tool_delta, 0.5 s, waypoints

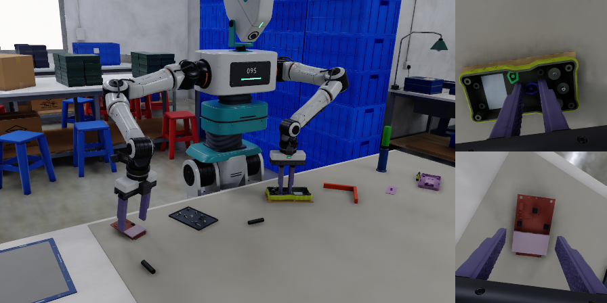R -286 596 1112, -16 98 11, 56 0 83, 78. L 240 615 1415, 0 100 0, -100 0 -6, 24. Base. Camera 1401, 1 31 95, 100 -3 0

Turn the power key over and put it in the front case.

R500500500 L500500498500500500515 B500500500
